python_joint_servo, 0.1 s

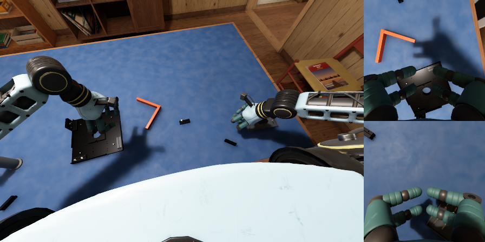R joints 19 100 -61 132 60 -29 104, 342 -318 802, 33 23 -91, 56 -83 -1, 6, tips 19 -11 109, 19 11 109, -19 11 109, -19 -11 109. L joints 53 58 -58 122 84 -92 39, 383 175 910, -7 -20 -98, -94 33 0, 26, tips 19 21 109, 19 -21 109, -19 -21 109, -19 21 109. Torso joints 680. Base. Camera 113 -14 1359, 43 -10 -90, -22 -97 0
right.servo_j([0.331, 1.748, -1.065, 2.302, 1.050, -0.513, 1.816])
right.gripper.move(0.006)
right.move_thumb(0.019, -0.011, 0.109)
right.move_index(0.019, 0.011, 0.109)
right.move_middle(-0.019, 0.011, 0.109)
right.move_ring(-0.019, -0.011, 0.109)
left.servo_j([0.930, 1.019, -1.005, 2.132, 1.468, -1.608, 0.676])
left.gripper.move(0.026)
left.move_thumb(0.019, 0.021, 0.109)
left.move_index(0.019, -0.021, 0.109)
left.move_middle(-0.019, -0.021, 0.109)
left.move_ring(-0.019, 0.021, 0.109)
torso.move(0.680)
base.move(0.000, 0.000, 0.000)

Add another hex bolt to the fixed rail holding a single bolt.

right.servo_j([0.361, 1.845, -1.105, 2.294, 1.032, -0.597, 2.179])
right.move_thumb(0.019, -0.011, 0.110)
right.move_ring(-0.019, -0.012, 0.109)
left.gripper.move(0.025)
